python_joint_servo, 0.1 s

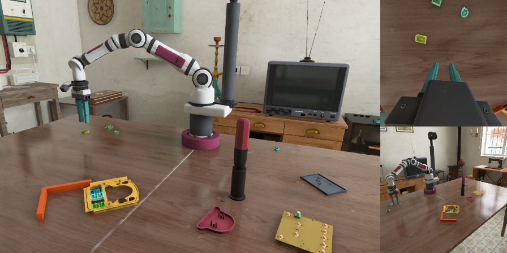R joints 71 55 63 -20 73 97, 169 -493 92, 0 1 -100, 16 99 1, 27. Camera 1018 343 416, -89 -34 -30, -37 93 2
arm.servo_j([1.248, 0.952, 1.106, -0.346, 1.276, 1.691])
arm.gripper.move(0.027)

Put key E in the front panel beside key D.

arm.servo_j([1.337, 1.070, 0.891, -0.396, 1.391, 1.643])
